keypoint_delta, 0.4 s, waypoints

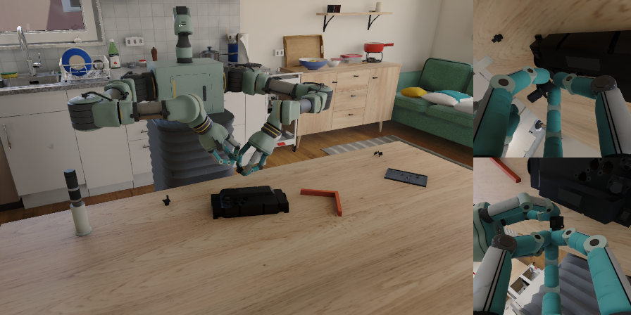R -15 458 1009, 55 80 24, -83 48 28, 0, tips 0 -8 143, 6 2 142, -5 2 142. L 21 512 1025, -55 80 -24, 73 60 33, 10, tips 0 11 143, 13 -4 144, -13 -4 144. Base. Camera 625, 0 41 91, 100 1 0

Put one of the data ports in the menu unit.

R502503500500500502500500501t500504498i494498497m506497497 L500500500493495497507506503t500500500i493501497m507501497 B500500500
